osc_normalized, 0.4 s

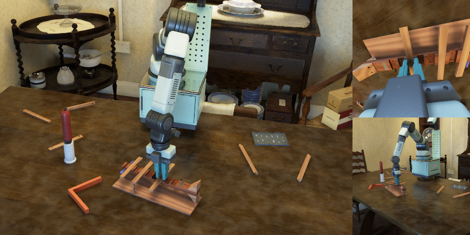R 448 61 71, 2 7 -100, -25 -97 -7, 16. Camera 1684 339 1072, -84 -16 -51, -21 98 4

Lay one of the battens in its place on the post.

[0.002, 0.008, -0.013, -0.063, 0.010, -0.004, 1.00]
